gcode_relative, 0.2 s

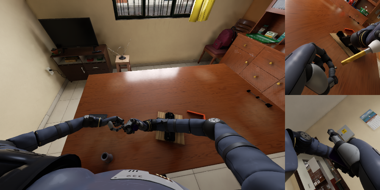R 245 104 241, -90 34 27, 43 66 62, 0, tips 64 97 78, 22 38 83, 5 36 77, -11 34 72, -28 41 72. L 330 180 77, -41 -82 -40, -90 43 3, 0, tips 18 -41 105, 19 -54 107, 6 -45 62, -10 -43 56, -22 -42 51. Base. Head 9 50. Camera 126 13 694, 63 10 -77, 16 -99 0

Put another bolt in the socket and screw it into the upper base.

T2 G91 G1 X-0.2 Y-0.3 Z-0.2 A-0.4 B-1.1 C1.8 S0.0
